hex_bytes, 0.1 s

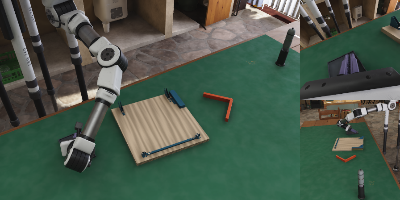R -280 876 760, -22 47 85, 97 0 25, 5. Base. Camera 896, 0 67 74, 100 0 0

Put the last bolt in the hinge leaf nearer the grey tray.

83780C7DF800800800F13800800800
